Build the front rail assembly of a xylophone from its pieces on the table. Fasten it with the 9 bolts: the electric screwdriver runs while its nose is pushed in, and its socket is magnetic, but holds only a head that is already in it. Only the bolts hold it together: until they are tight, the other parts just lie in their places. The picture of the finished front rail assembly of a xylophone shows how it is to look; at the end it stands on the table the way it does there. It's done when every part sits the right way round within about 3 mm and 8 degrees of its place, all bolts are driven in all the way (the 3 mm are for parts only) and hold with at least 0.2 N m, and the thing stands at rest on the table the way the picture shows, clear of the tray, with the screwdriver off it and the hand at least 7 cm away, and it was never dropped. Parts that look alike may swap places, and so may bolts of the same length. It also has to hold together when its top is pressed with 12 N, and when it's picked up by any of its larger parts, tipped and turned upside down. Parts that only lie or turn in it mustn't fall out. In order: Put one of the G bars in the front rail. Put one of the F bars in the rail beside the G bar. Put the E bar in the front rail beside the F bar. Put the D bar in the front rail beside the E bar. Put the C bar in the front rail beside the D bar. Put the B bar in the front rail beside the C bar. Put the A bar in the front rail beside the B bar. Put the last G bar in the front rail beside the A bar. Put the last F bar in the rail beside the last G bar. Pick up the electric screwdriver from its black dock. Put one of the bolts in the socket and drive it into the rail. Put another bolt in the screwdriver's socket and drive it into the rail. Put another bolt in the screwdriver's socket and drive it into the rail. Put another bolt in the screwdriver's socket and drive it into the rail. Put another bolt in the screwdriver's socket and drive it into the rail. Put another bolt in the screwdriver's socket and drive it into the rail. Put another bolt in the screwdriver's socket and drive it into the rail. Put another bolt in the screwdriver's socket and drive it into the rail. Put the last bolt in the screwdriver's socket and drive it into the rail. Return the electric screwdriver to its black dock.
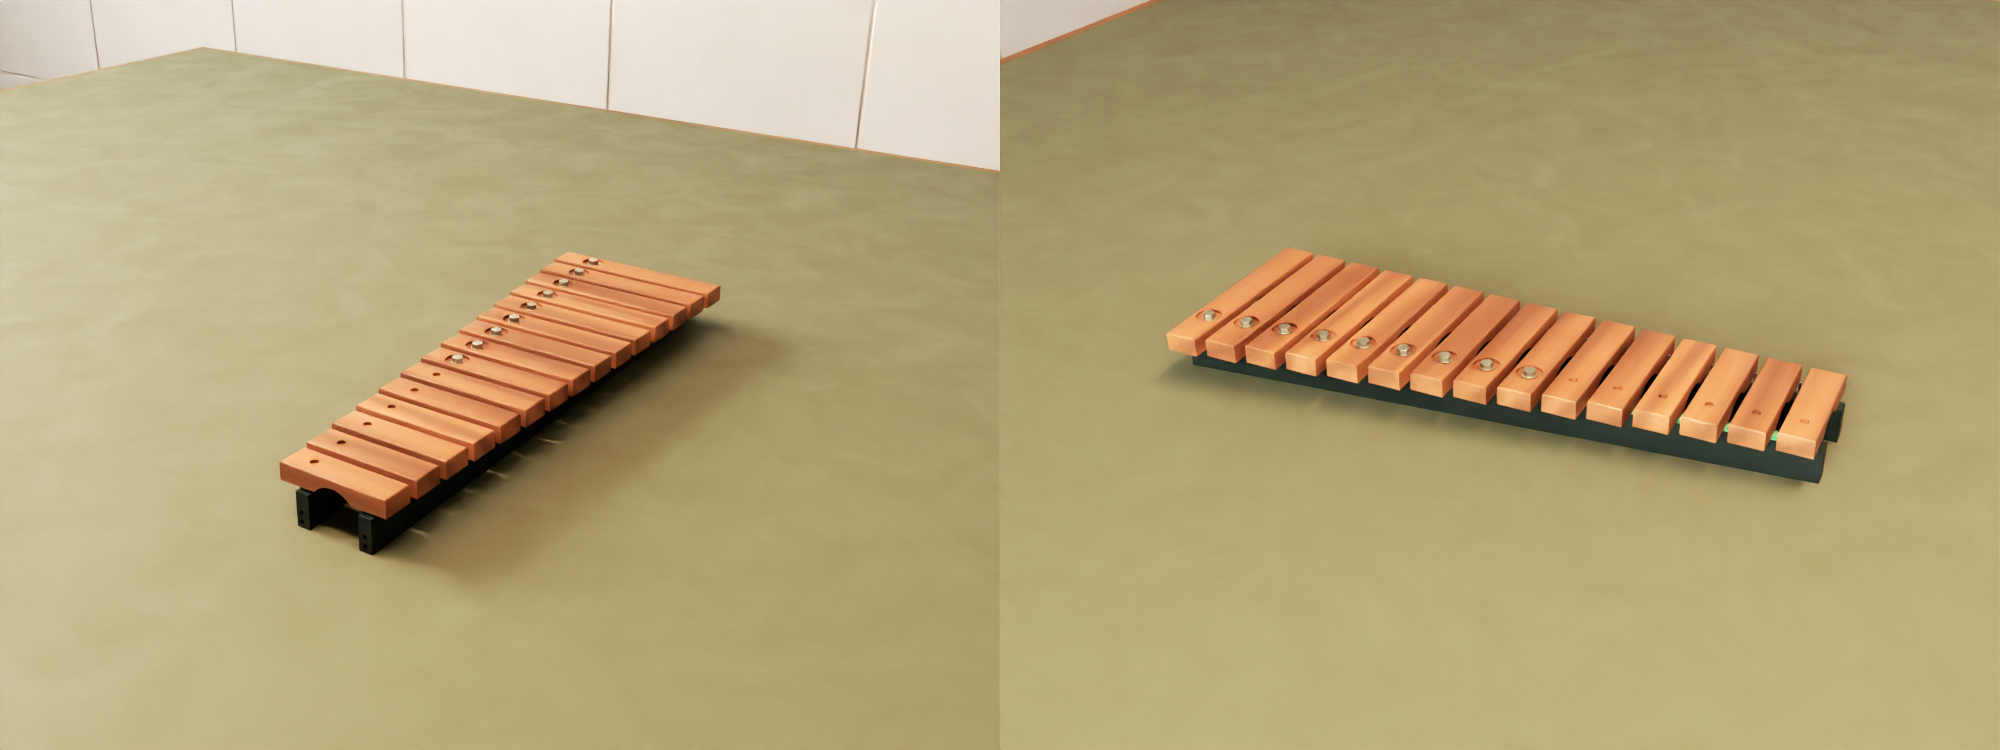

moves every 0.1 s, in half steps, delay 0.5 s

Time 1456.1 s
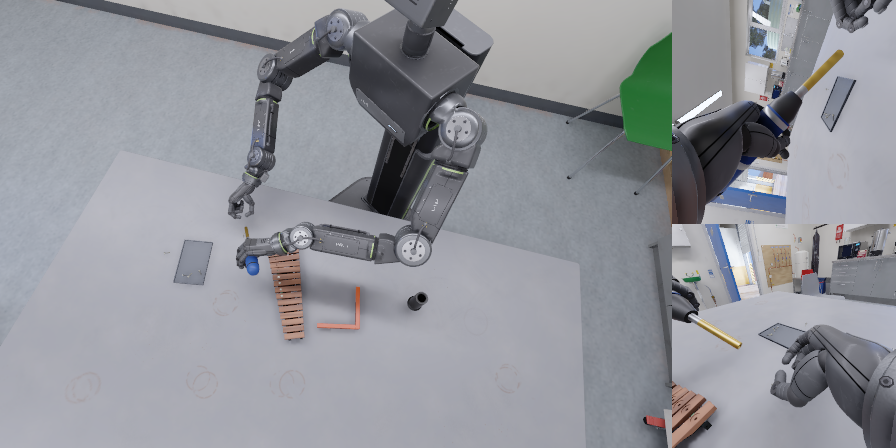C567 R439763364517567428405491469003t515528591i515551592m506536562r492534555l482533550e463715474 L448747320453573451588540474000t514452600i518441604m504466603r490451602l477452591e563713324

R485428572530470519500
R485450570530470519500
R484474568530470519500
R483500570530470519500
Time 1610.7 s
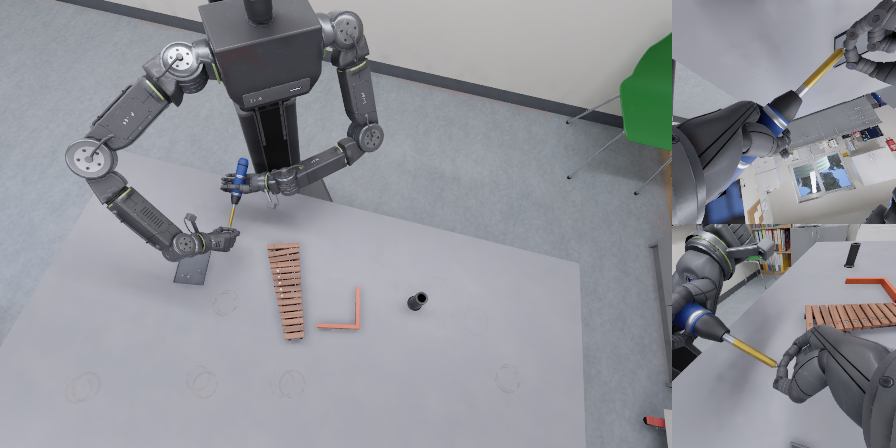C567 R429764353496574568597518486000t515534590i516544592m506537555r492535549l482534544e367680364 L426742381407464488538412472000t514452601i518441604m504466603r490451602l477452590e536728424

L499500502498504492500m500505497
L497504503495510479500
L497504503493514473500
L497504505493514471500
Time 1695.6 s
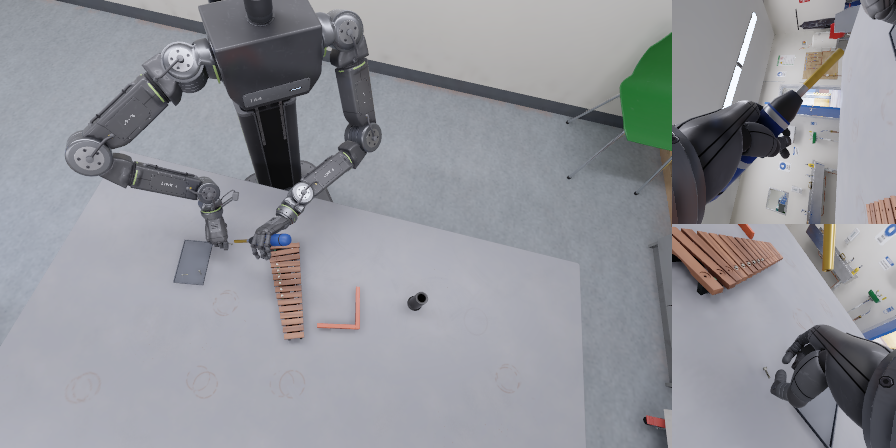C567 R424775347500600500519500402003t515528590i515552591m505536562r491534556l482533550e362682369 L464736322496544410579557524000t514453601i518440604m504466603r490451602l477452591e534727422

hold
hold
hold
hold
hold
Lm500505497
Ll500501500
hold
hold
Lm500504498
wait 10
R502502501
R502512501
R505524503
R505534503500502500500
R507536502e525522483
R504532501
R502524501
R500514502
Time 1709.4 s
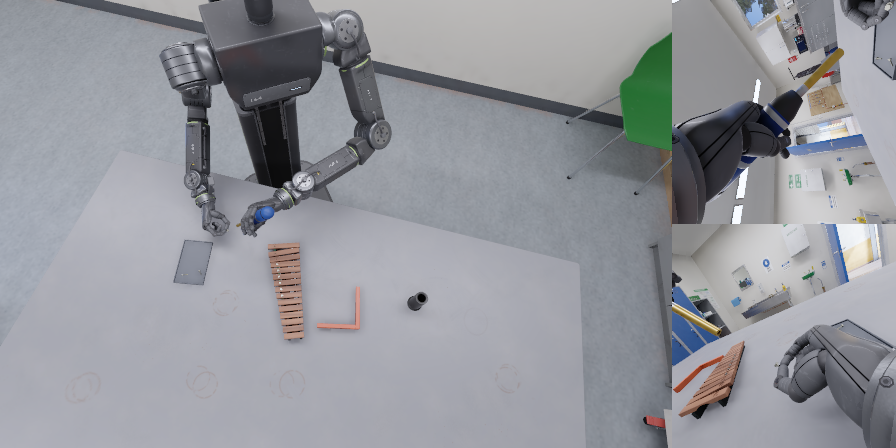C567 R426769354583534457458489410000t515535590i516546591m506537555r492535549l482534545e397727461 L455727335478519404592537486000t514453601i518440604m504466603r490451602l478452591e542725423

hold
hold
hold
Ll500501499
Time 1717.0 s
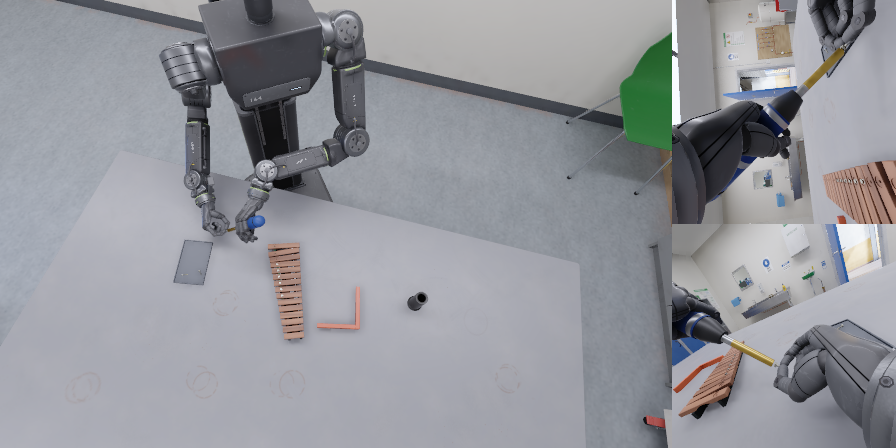C567 R426769354583534457458489410000t515535590i516546591m506537555r492535549l482534545e397727461 L451748340529556423583524549000t514453601i518440604m504467603r490451602l477453590e525728419

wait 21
L500498502
L499500502
hold
hold
L499498502
L499498502
L499498502
L499500504
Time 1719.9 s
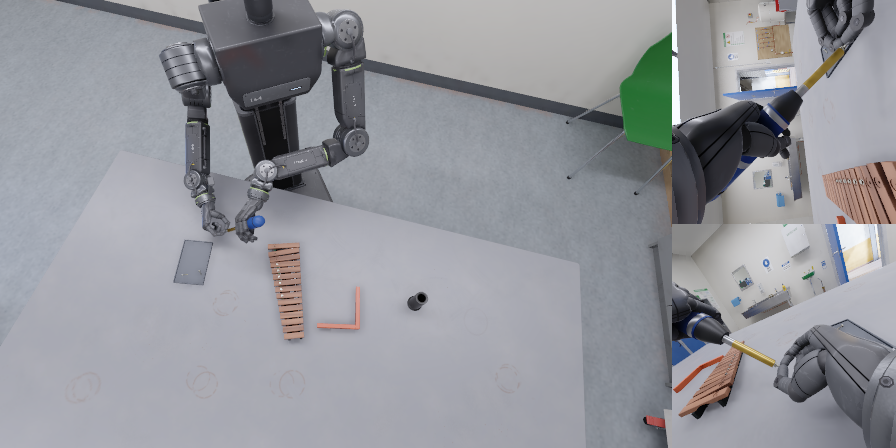C567 R426769354583534457458489410000t515535590i516546591m506537555r492535549l482534545e397727461 L451748340529556423583524549000t514453601i518440604m504467603r490451602l477453590e525728419

L499500504506494499500
L502500508514486497500
L501498506514484497500
L501498506508490498500
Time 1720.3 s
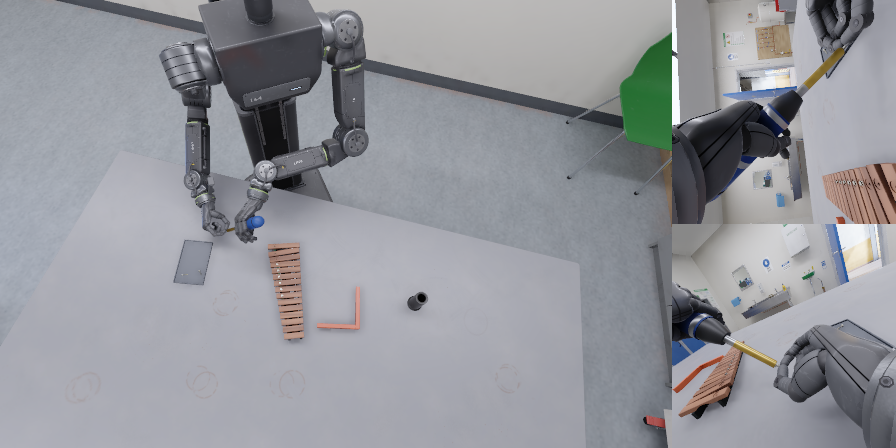C567 R426769354583534457458489410000t515535590i516546591m506537555r492535549l482534545e397727461 L450748340529556423584524549000t514453601i518440604m504467603r490451602l477453590e524728419

L499498504498502500500
L499498502486514503500
L498496500481522507500
L498496499479524507500
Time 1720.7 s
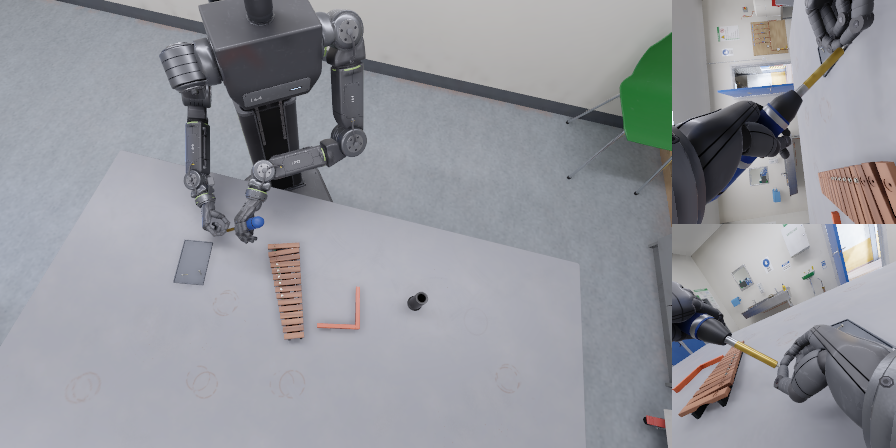C567 R426769354583534457458489410000t514535590i516546592m506537555r492535549l482534545e397727461 L451749341533559427581521554000t514453601i518440604m504467603r490451602l477453590e523728419

L496496499485520506500
hold
L500498502502498500500
L503498503512486497500
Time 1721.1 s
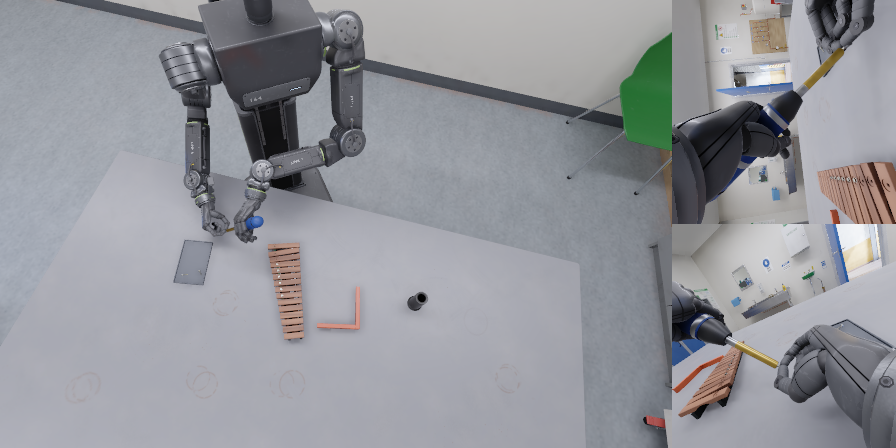C567 R426769354583534457458489410000t514535590i516546591m506537555r492535549l482534545e397727461 L450749341533559426582521554000t514453601i518440604m504467603r490451602l477453590e522728419

L503498505514484497500
L503494505
L507490504
L509488502
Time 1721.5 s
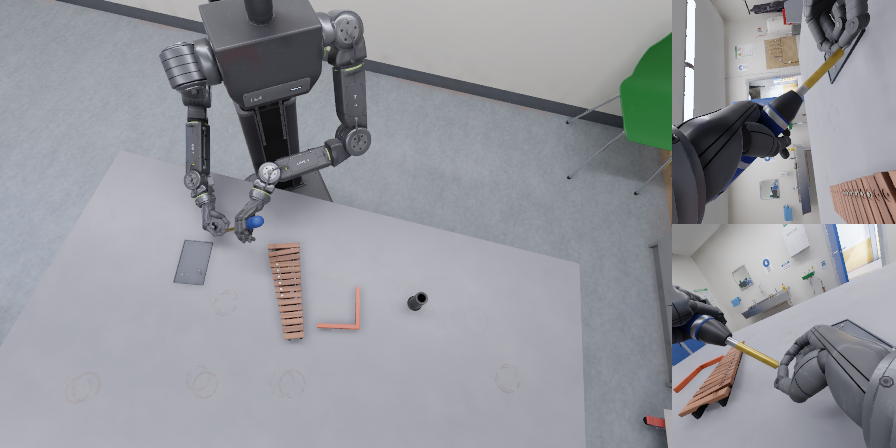C567 R426769354583534457458489410000t514535590i516546591m506537555r492535549l482534545e397727461 L449749340522552417586529541000t514453601i518440604m504467603r490451602l477453590e526728420

L508490500
L504492501
hold
hold
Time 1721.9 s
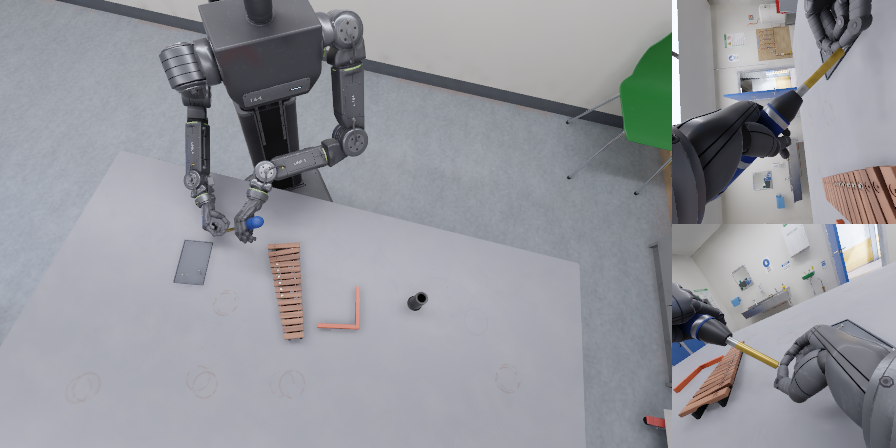C567 R426769354583534457458489410000t514535590i516546591m506537555r492535549l482534545e397727461 L450749340529556423584524549000t514453601i518440604m504467603r490451602l477453590e524728420

hold
hold
Ri501497498
hold
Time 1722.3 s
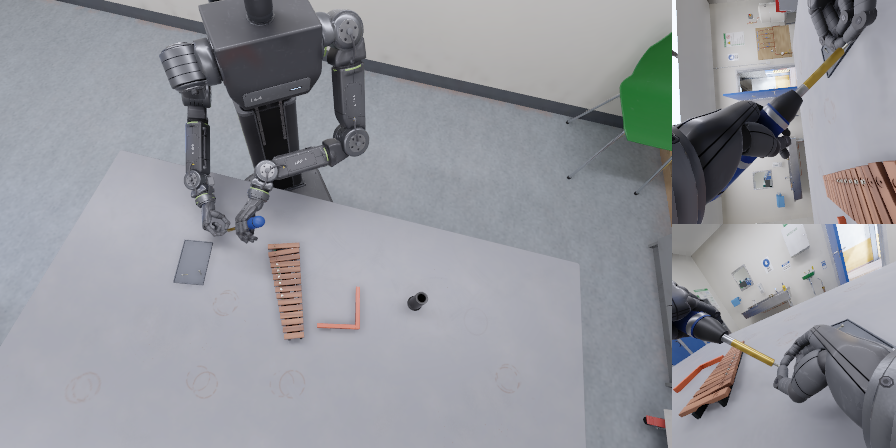C567 R426769354583534457458489410000t515535590i516546592m506537555r492535549l482534545e397727461 L451748340529556423584524549000t514453601i518440604m504467603r490451602l477453590e525728419

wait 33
Ll499500500
hold
hold
hold
Ll501500500
hold
hold
Ll501501500
hold
hold
hold
hold
hold
Rt501503498
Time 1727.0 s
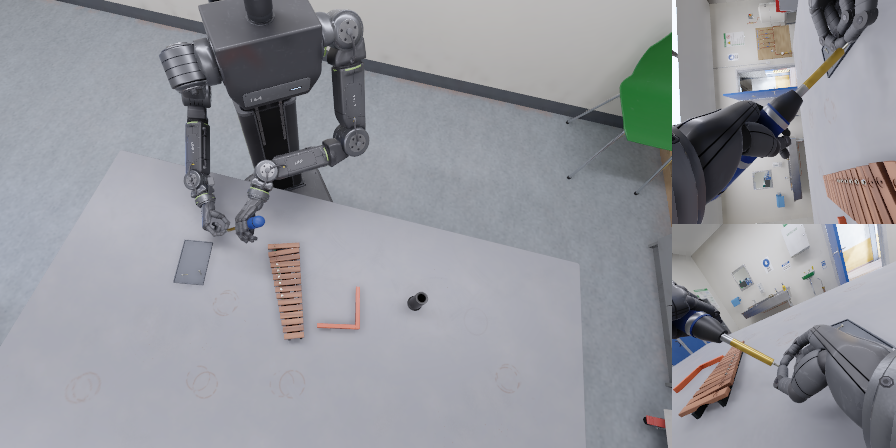C567 R426769354583534457458489410000t515535590i516546591m506537555r492535549l482534545e397727461 L451748340529556423584524549000t514453601i518440604m504467603r490451602l477452590e525728419

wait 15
Ll500501500
hold
hold
hold
hold
hold
hold
hold
hold
hold
hold
Ll501500500
Rt501502499i500498499
Rt500501500i500499500
Rt500499500i500501500 Ll500501500
Rt500498500i500502500
hold
Rt500498500
Rt500496500i500503500m500500503r500499502l500499502
Ri499503500m500500505r500499504l500499503
Rm500500505
Rm500500504r500500503l501500503
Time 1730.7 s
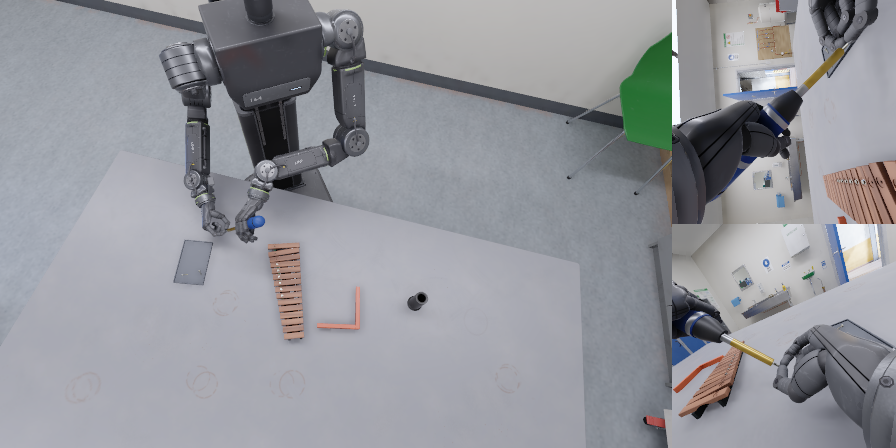C567 R426769354583534457458489410000t515534590i516547591m506537555r492535549l482534545e397727461 L451748340529556423584524549000t514453601i518440604m504467603r490451602l477452591e525728419

Rt500499500m500500503r500500503l501500503 L503496503
R497500505r500500502e494498501 L508490500
R491500506e486494502 L513478503500500498500e516492492
R482500509r500500501 L514464515497502497500
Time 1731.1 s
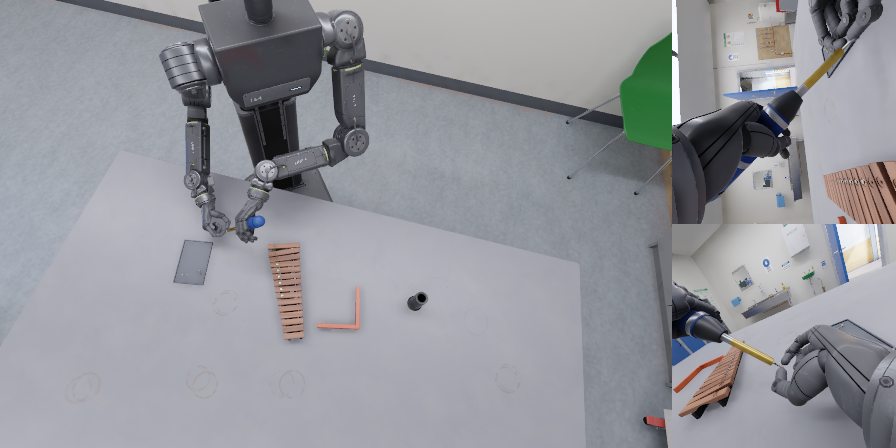C567 R426769354583534457458489410001t515530590i516550591m506537558r492534552l482533547e397727461 L451748340529556423584524549000t514453601i518440604m504467603r490451602l477452591e525728419

R480488503498494507500e457488494 L509450535495506489500
R496462483494486516500e413480475 L497438567491510482500
R515434461492478525500 L487432586487514472500
R529418443489472530500 L487434586483516467500
R536412439490470532500 L497442563482518463500
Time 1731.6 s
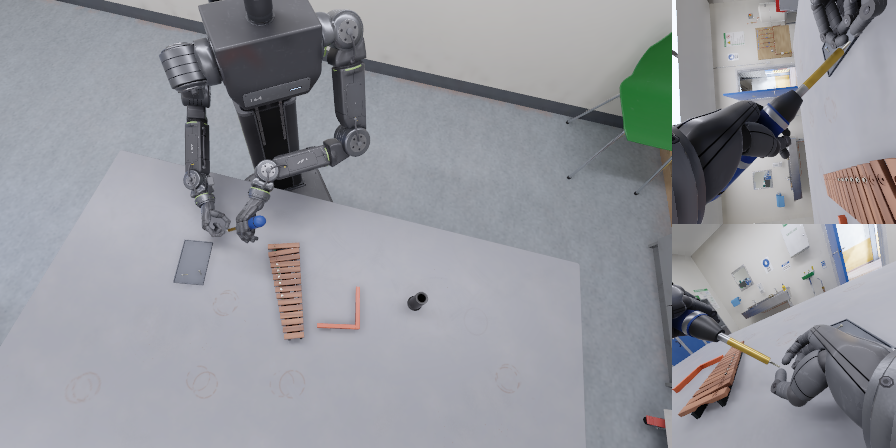C567 R425769354583534457458489410002t515529590i515551592m506536562r492534555l482533550e397727461 L452746340529556423584524549000t514453601i518440604m504467603r490451602l477452591e526728419

R539412436488468534500 L513456526482518463500
R542416440488468534500 L530472486482518463500e542458464
R542424440488468534500 L546490447483518465500
R542434440488468534500 L557502417485518467500
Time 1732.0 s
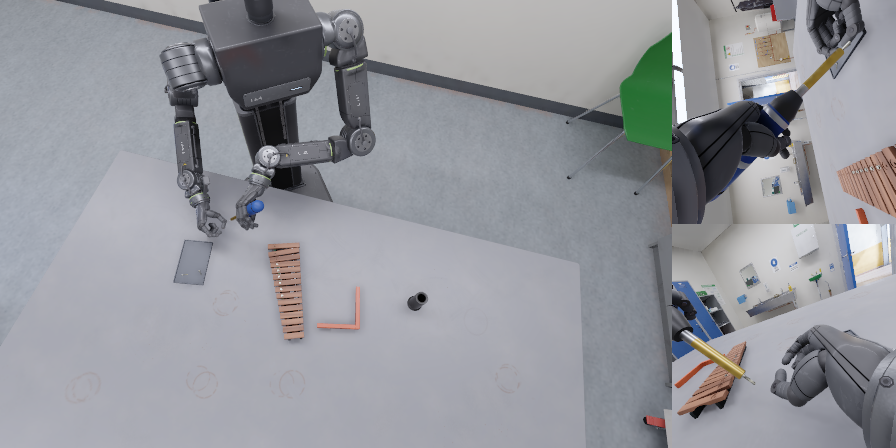C567 R424765351583540461465484408002t515529590i515551592m506537562r492534555l482533550e384724457 L452737349530549418588519543000t514453601i518440604m504467603r490451602l477452591e530727419

R542444440488468534500 L561512400486516470500
R541454442488468534500t500499500 L561516391487514474500e541444467
R537468443488468534500 L559518392488512476500
R533482444489470536500 L554522404491510480500
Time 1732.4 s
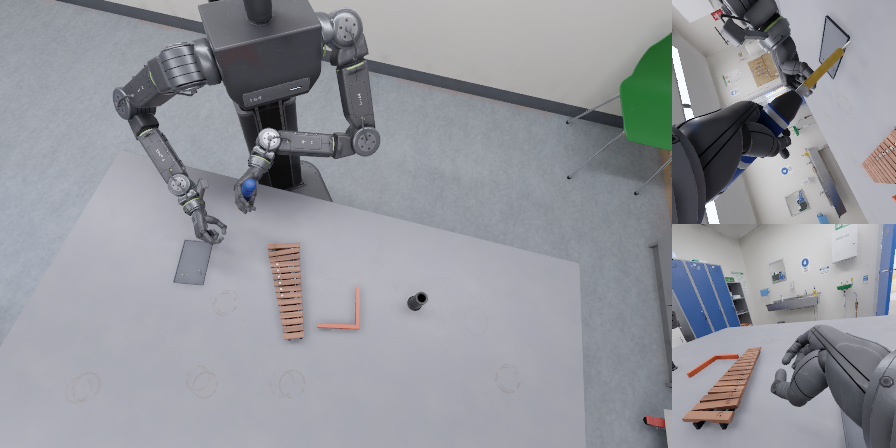C567 R430750341580554474487473405002t515529590i515551592m506537562r492534555l482533550e356711431 L453728355529533410595503532000t514452601i518440604m504467603r490451602l477452591e534723415

R531494443488470534500 L540530430494508485500
R533504444490470534500 L526536456498506492500
R537514445490470532500e546486420 L512534481
R542524446488468532500 L505528495
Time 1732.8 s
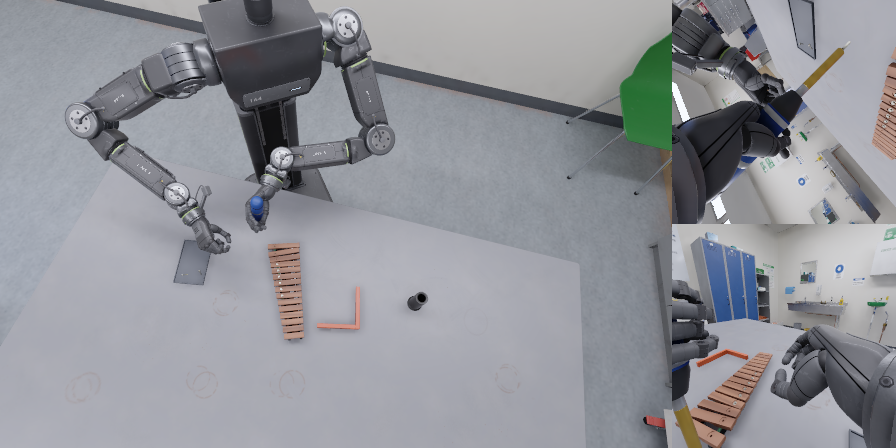C567 R438741330572567484511466406002t515529590i515551592m506537562r492534555l482533550e348693400 L462730339525520405596487523000t514452601i518440604m504467603r490451602l477452591e543714410

R544536445488468534500 L502516501
R544544445488468534500
R541556442487468536500
R539566443487468536500
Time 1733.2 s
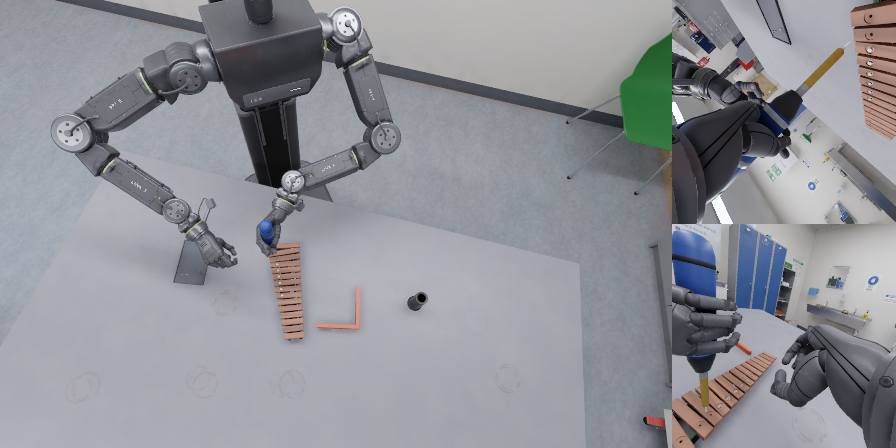C567 R443741320559580491534465413003t515528590i515551592m506536562r492534555l482533550e352684382 L469735324522512403596478519000t514452601i518440604m504467603r490451602l477452591e545709407

R536576441487468536500 Lm500503498
R537580443487470536500
R537586445487470536500
R538586449488474532500
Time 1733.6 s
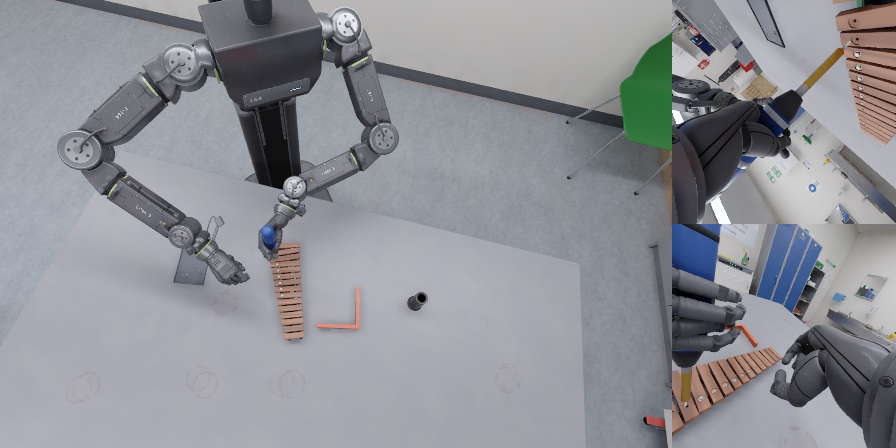C567 R449746312547588496553468422003t515528590i515551592m506536562r492534555l482533550e363681368 L470739323522512403596478519000t514452601i518440604m504467603r490451602l477452591e544711408

R532582465491480523500
R524572481495490514500 Lm500503499
R518554497
R516536506
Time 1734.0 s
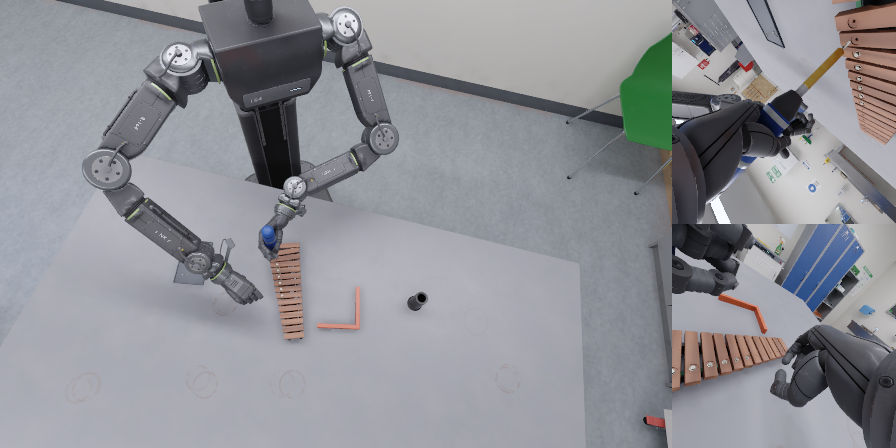C567 R456761300526596496575477438003t515528590i515551592m506536562r492534555l482533550e382677353 L470739323522513403596478519000t514452601i518440604m504466602r490451602l477452591e544711408

R513518509 Lm500504498
hold
L500498502
hold
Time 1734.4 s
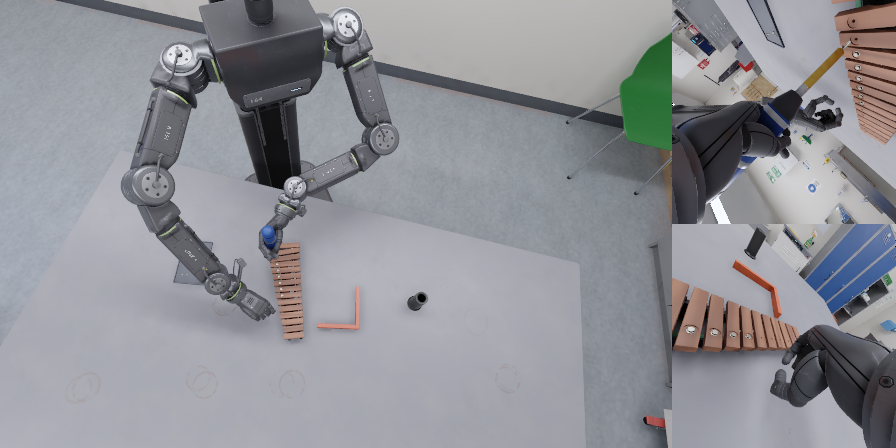C567 R461775292513599493585486450003t515528590i515551592m506537562r492534555l482533550e403682347 L470739323522513403596478519000t514452601i518440604m504466602r490451602l477452591e544711408

hold
hold
hold
hold
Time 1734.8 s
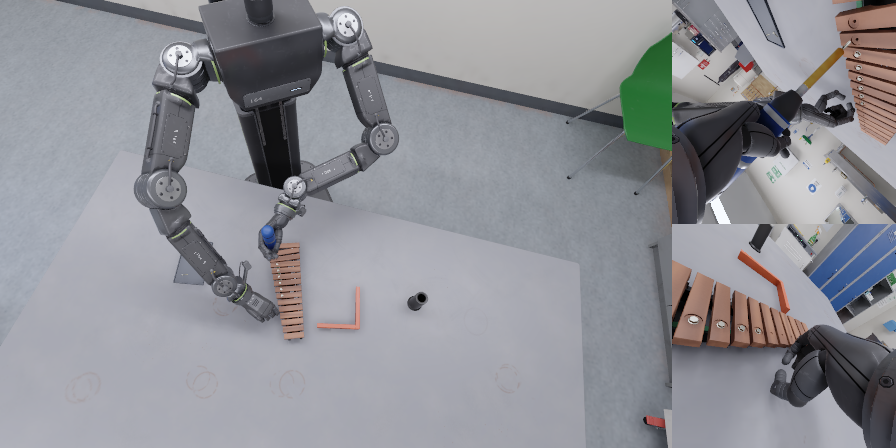C567 R463780292512599493585486450003t515528590i515551592m506537562r492534555l482533550e406686347 L470739323522513403596478519000t514452601i518440604m504466603r490451602l477452591e544711408

hold
hold
hold
hold
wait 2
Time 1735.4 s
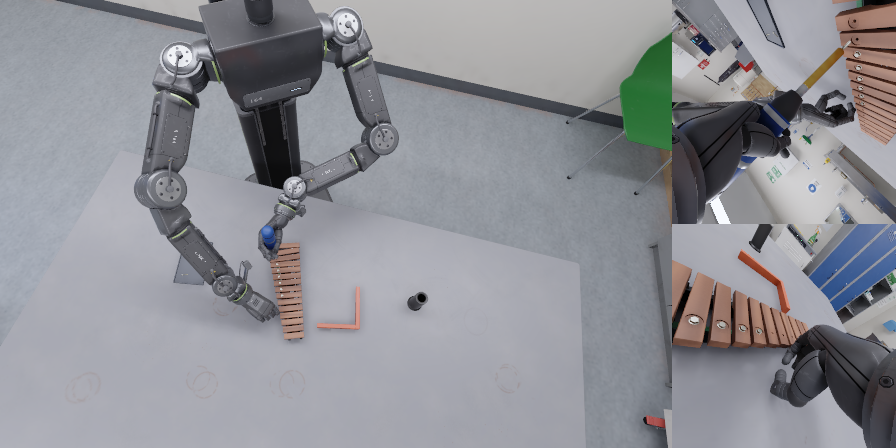C567 R463780293512599493585486450003t515528590i515551592m506537562r492534555l482533550e406687347 L470739323522513403596478519000t514452601i518440604m504466603r490451602l477452591e544711408

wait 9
Ll501500500
hold
hold
hold
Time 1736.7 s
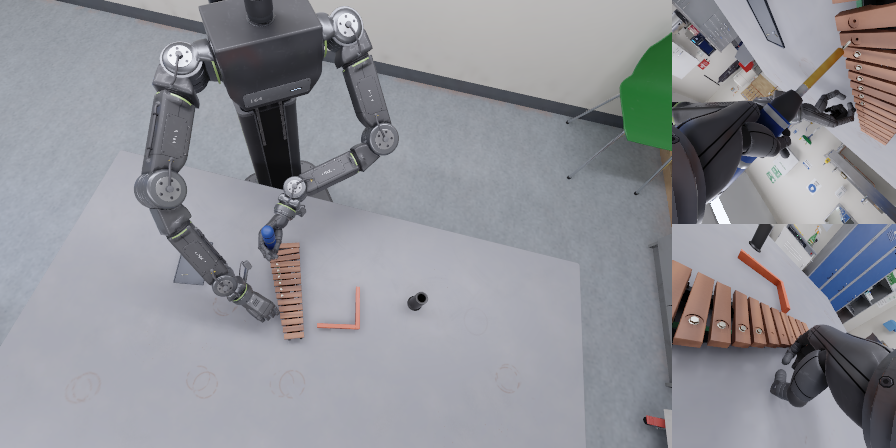C567 R463780293512599493585486450003t515528590i515551592m506537562r492534555l482533550e406687347 L470739323522513403596478519000t514452601i518440604m504466603r490451602l477452591e544711408

Ll500501499
hold
hold
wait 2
L502500501
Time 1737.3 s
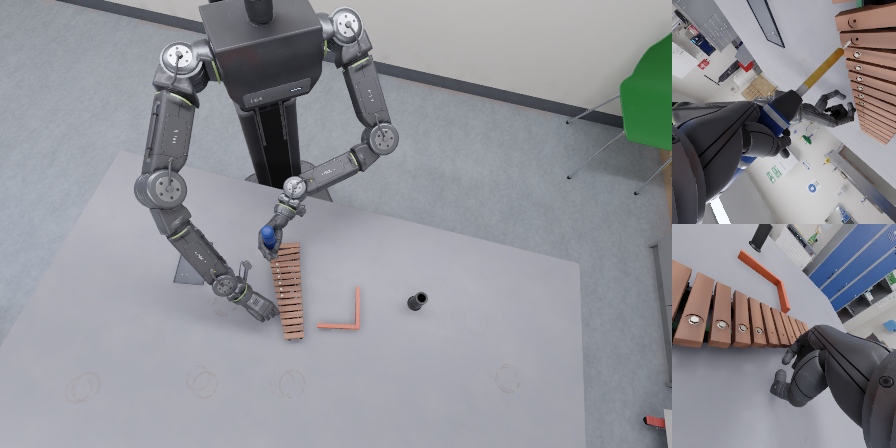C567 R463780293512599493585486450003t515528590i515551592m506537562r492534555l482533550e406687347 L470739323522513403596478519000t514452601i518440604m504466603r490451602l478452591e544711408

L502502500
L504504499502500500500m500505497
L502504500
L502504500
L500504500m500504498
L500504502
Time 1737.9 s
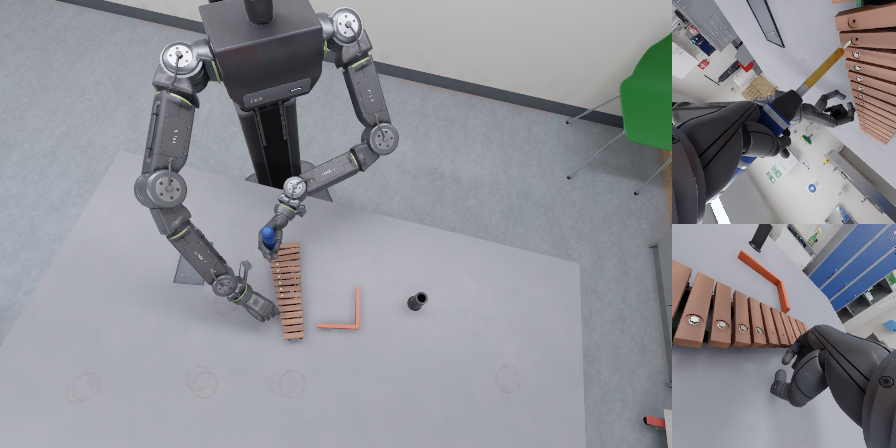C567 R463780293512599493585486450003t515528590i515551592m506537562r492534555l482533550e406687347 L470739323522513403596478519000t514452601i518440604m504466603r490451602l478452590e544711408

L501506504
hold
hold
hold
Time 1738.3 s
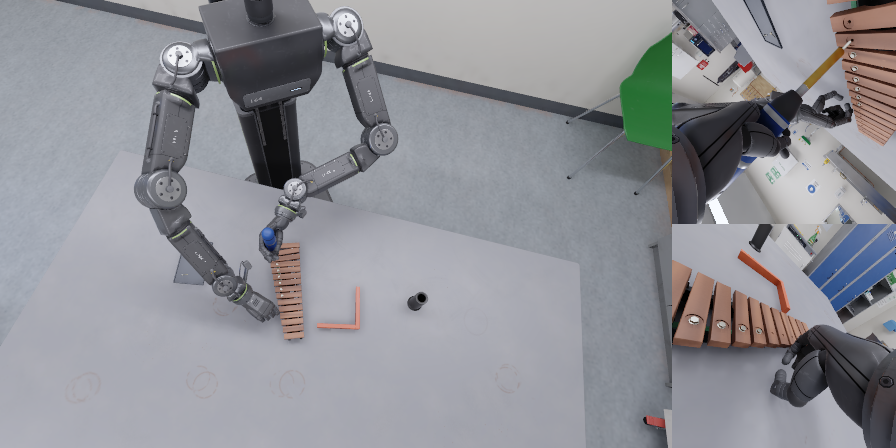C567 R463780292512599493585486450003t515528590i515551592m506537562r492534555l482533550e406687347 L470740322522513403596477519000t514452601i518440604m504467602r490451602l478452590e544711408

hold
hold
hold
Lt499488494
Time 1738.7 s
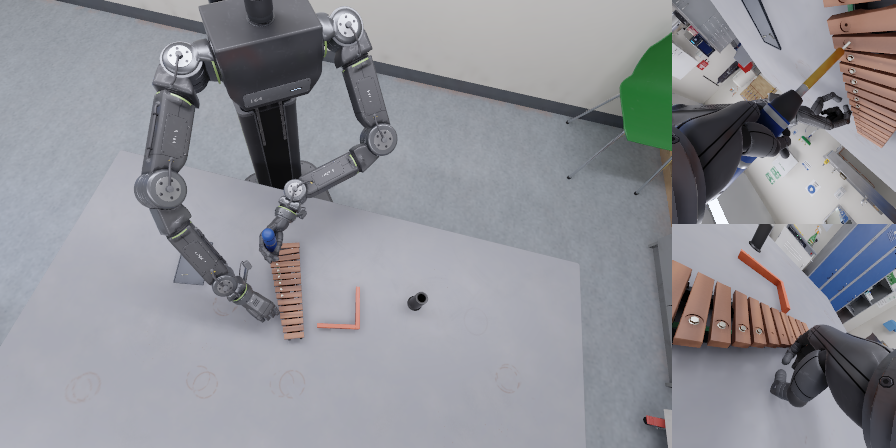C567 R463780293512599493585486450003t515528590i515551592m506537562r492534555l482533550e406687347 L470742322522513403596477518000t514452601i518440604m504466603r490451602l478452590e543712408

hold
Ll499500500
hold
hold
hold
Ll501501500
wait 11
Lm500505497
hold
hold
hold
L501500504m500504498
hold
L501502504t498488494
hold
L499502504
hold
L501502504
